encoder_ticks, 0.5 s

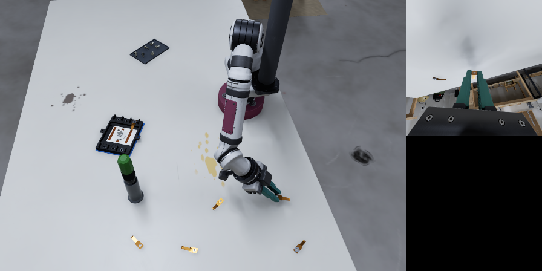R joints -70 50 99 34 61 -137, -6 418 806, -61 11 -79, -42 -88 20, 13. Camera 275 837 1661, -10 -61 -78, -99 15 1
1250,2612,3180,2439,2737,490,13

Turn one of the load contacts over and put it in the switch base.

1391,2612,3211,2424,2813,758,0
